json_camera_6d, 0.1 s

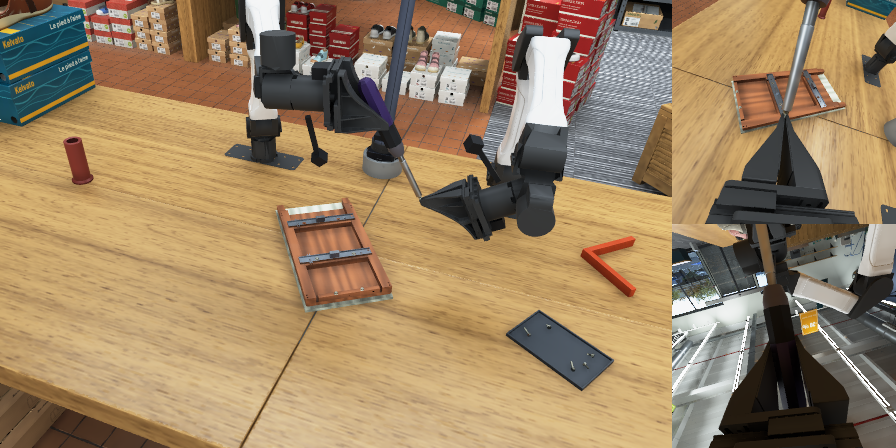R 76 -167 927, 98 9 -16, 18 -58 79, 27. L 160 -42 1000, -88 27 39, 17 -58 79, 1. Camera 725, 3 -81 -59
{"right": {"position": [0.076, -0.167, 0.927], "rotation": [0.027, 0.806, 0.591, 0.184, -0.585, 0.790], "gripper": 0.027}, "left": {"position": [0.160, -0.042, 1.000], "rotation": [-0.440, -0.768, -0.466, 0.174, -0.582, 0.794], "gripper": 0.001}}

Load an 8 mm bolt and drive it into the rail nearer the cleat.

{"right": {"position": [0.076, -0.167, 0.927], "rotation": [0.027, 0.807, 0.589, 0.184, -0.584, 0.791], "gripper": 0.017}, "left": {"position": [0.160, -0.043, 0.999], "rotation": [-0.441, -0.766, -0.468, 0.171, -0.583, 0.794], "gripper": 0.000}}
